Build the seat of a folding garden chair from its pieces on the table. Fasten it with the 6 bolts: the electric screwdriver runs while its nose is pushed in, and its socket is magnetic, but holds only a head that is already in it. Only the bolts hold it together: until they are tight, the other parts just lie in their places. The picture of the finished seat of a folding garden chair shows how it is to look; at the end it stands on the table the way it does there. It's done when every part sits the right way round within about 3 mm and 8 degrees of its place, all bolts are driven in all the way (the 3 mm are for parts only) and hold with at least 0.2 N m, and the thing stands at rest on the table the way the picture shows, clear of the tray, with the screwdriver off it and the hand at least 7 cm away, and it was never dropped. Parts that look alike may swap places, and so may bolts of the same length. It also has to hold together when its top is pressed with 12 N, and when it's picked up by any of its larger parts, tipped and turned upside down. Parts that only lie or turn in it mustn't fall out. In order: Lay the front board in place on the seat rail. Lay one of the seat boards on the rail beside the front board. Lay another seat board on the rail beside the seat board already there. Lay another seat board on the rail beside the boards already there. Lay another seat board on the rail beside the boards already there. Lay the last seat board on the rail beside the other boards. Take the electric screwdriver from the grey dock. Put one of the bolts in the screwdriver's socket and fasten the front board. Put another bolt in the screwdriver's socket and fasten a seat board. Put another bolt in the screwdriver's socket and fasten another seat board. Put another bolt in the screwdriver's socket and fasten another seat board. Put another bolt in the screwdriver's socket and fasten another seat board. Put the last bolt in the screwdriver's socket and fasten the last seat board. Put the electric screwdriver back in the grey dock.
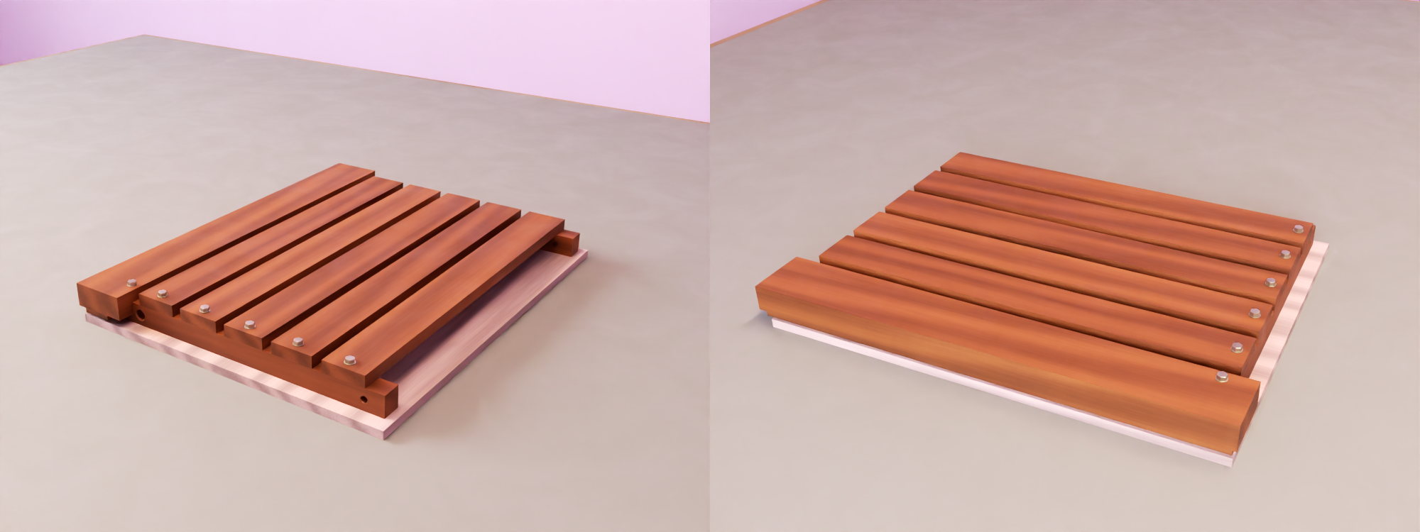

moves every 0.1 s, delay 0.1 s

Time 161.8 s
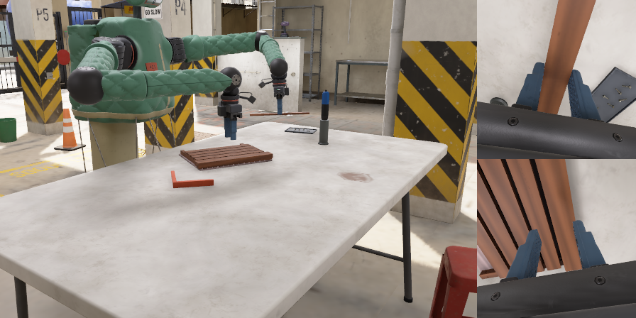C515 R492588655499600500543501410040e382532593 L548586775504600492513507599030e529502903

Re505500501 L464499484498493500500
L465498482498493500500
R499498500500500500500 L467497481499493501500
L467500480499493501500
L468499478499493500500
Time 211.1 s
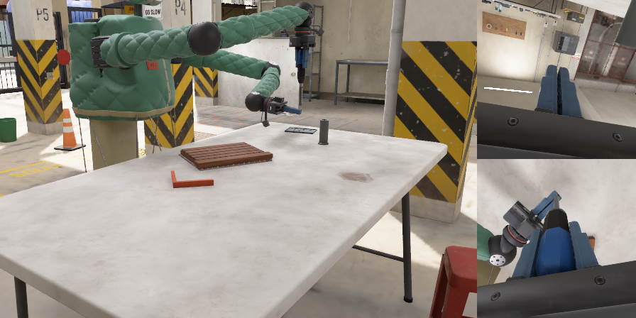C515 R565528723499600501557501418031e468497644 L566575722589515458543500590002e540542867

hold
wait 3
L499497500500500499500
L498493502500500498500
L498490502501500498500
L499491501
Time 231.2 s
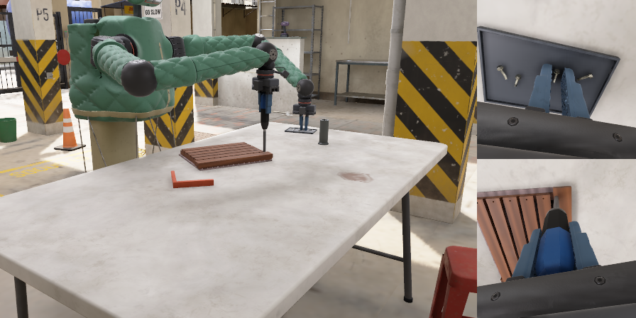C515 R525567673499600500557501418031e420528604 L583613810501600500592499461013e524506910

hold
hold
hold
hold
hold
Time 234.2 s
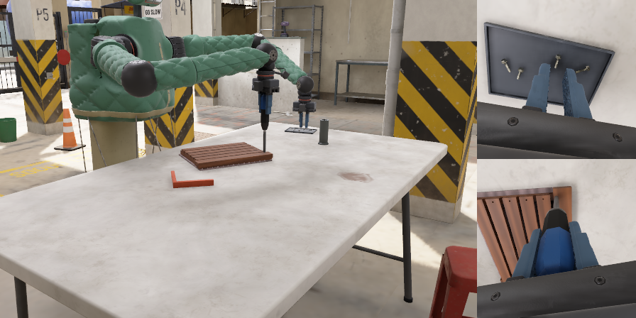C515 R525568673498600500557501418031e420528604 L583609810501600500592499461017e524505911

hold
hold
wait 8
L498498500500500500496
L498499500
L498501500
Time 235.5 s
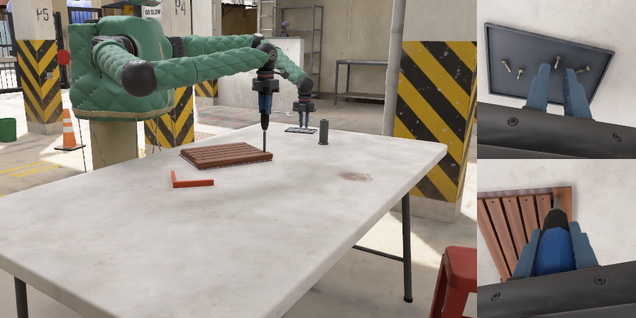C515 R525568673499600500557501418031e420528604 L583609810501600500592499461017e523505911

L499503500501500500500
L499503500
L499503499
L498503499
L498503500
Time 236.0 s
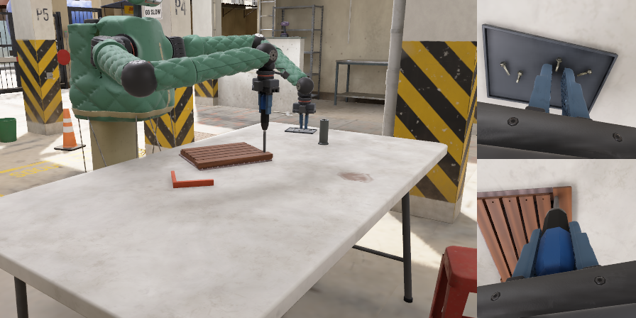C515 R525568673498600500557501418031e420528604 L583611810501600501592500461013e524506911

L498503500
L498503500e505500492
L499502499
L499498500
hold
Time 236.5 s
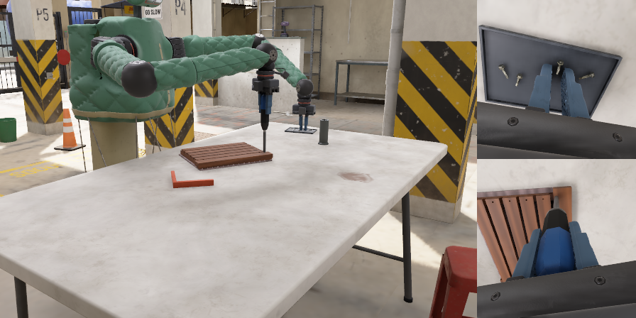C515 R525568673499600500557501418031e420529604 L582613810501600500592499461013e524506910

hold
hold
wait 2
L499498499500500500487
hold
L499499500
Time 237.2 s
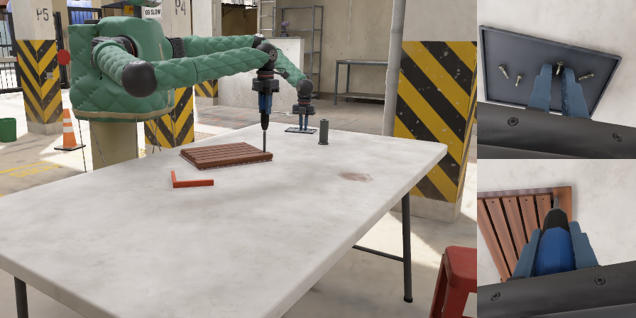C515 R525568673499600500557501418031e420528604 L582613810501600500592500461013e524506910

L499499500
hold
hold
hold
hold
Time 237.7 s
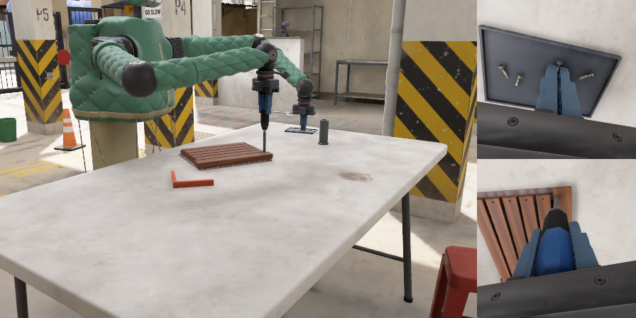C515 R525568673499600500557501418031e420528604 L583613810501600500592500461002e524506910

hold
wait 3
L499494500
L499489500
L497481497499501499500
L494475493499503499500
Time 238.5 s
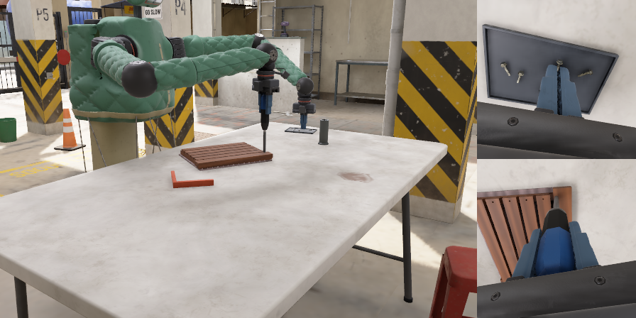C515 R525568673498600500557501418031e420528604 L583610810501600500592500461002e524506911

L489473487497508498500
L484476479496513498500
L479481471494517497500
L475485464493521495500e505498493
L473489462492523494500
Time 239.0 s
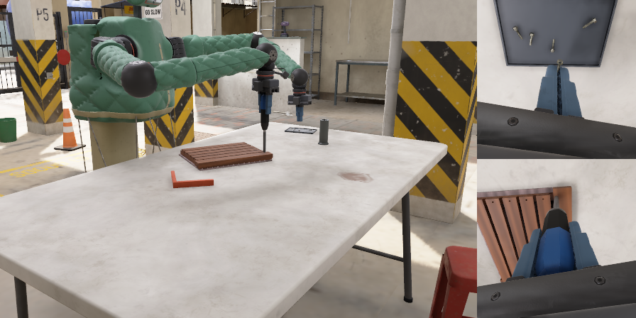C515 R525568673499600500557501418031e420529604 L575599800505600492581492442002e522504913

L471490460492523494500
L471491461493523493500e509500487
L471489461493523492500
L471491461493523491500
L471494461493523491500e511502482
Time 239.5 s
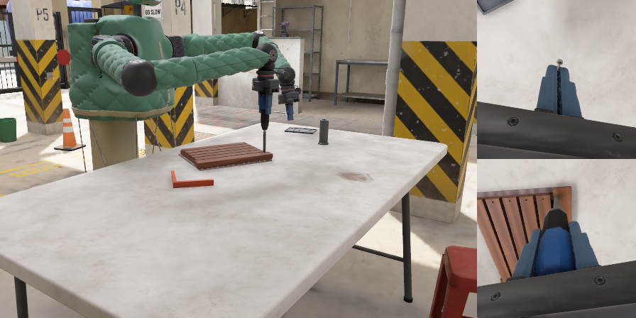C515 R525568673498600500557501418031e420528605 L561594780511597476548474416002e525502909

L472494460494522490500
L472493460494522489500
L471494460494522488500e513502476
L472495463495521488500
L472497462495521487500
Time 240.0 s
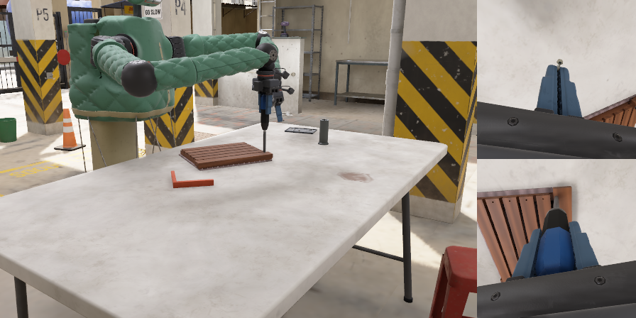C515 R525568673498600500557501418031e420528605 L546592759517590461505460409002e530503901

L473497463495520486500
L472498462495520485500e515503468
L471498462496520485500
L471498462496520485500
L470499464497519484500
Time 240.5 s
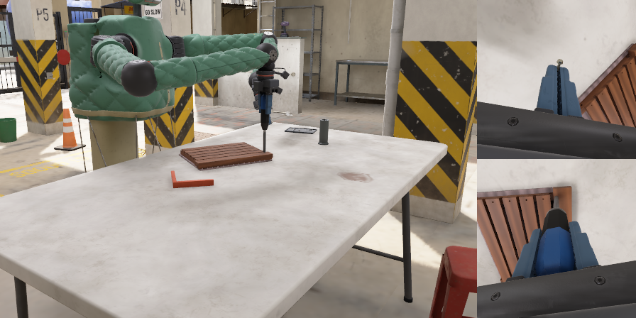C515 R525568673499600500557501418031e420528605 L532591740522582447461458418002e537504886

L470500463497518483500
L471501462497518483500
L471502461497518482500
L470501461497517481500
L470503463497516481500
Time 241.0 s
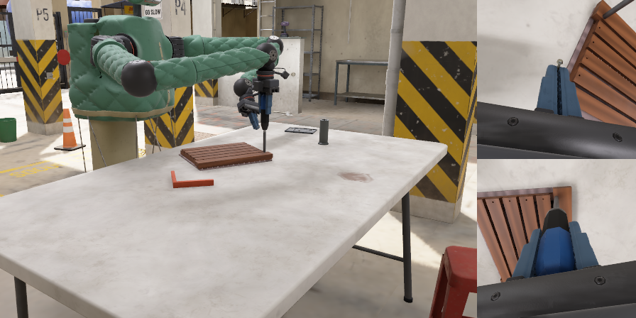C515 R525568673499600500557501418031e420528605 L518593719527571435425473439002e544509867

L470504464497515481500
L474509470498513483500e505514457
L480512476499511486500
L487515484499507491500
L493517491499504495500
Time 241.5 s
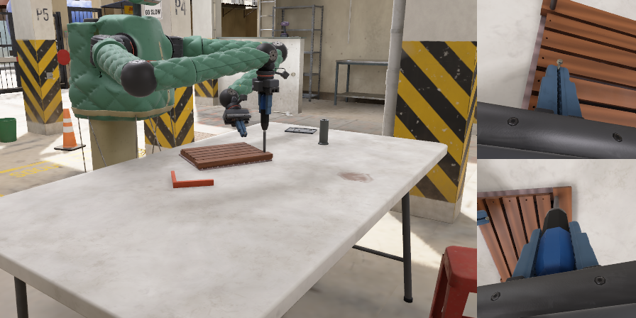C515 R525568673499600501557501418031e420527605 L505598703530561426408497460002e547516844

L497514497
R499503501 L499510500
L500504501
L500501501500500499500
hold
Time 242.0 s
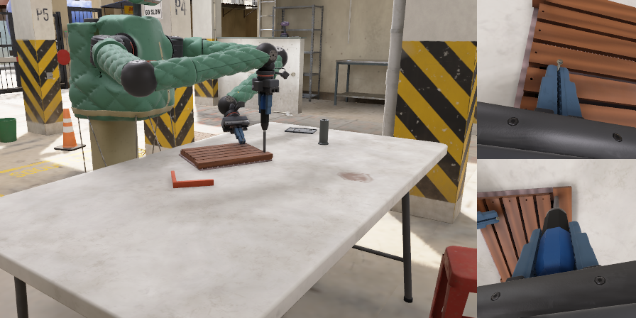C515 R525568673499600500557501418031e420527605 L504604701530559425408499462002e547522841

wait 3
R499504500
hold
L500500500
R499503500 L500501501
L500503501
R499499500 L500503502
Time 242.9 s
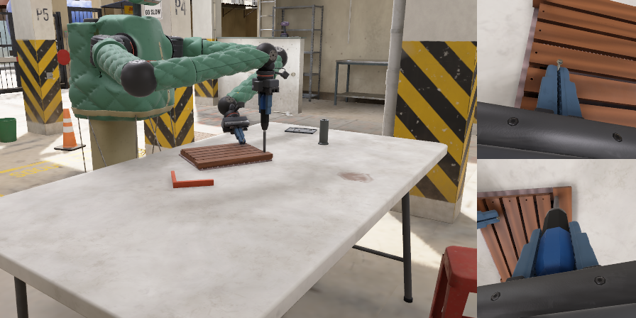C515 R525568673499600501557501418031e420527605 L504604701531559425408500462002e547523840

R499494500 L500502501
R499488500
R500481501 L500501501
R505469503 L500500501
R513464508 L500498501
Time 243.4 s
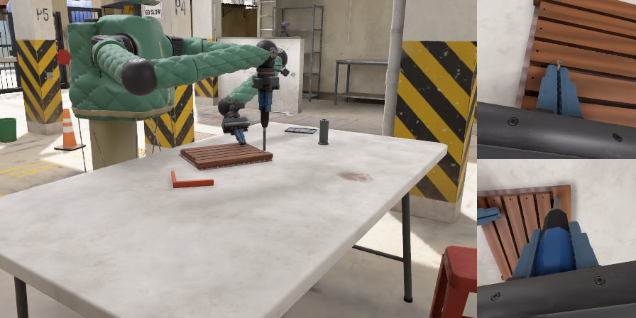C515 R525564672498600500557501418031e420526605 L504605702530559425407500462002e547524841

R519460511 L503492500500498500500
R523457514e529471515 L509483497499494498500
R526453514e530461516 L517476493497489496500
R526452513e529462518 L526472489495483493500
R525457512e527462519 L532473488494479492500
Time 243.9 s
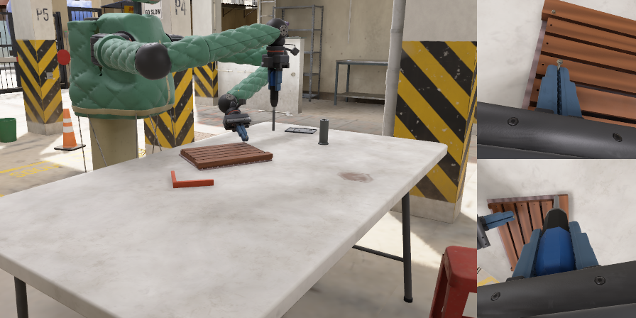C515 R535543677498600500557501418031e432511610 L509599700538557427411501455002e547521839

R525459511e525465520 L535471487493477491500
R520467509 L534472486492477490500
R513480507 L535475485491476489500e497512466
R506487504 L535474484491477488500
R501494502 L533477485491478488500
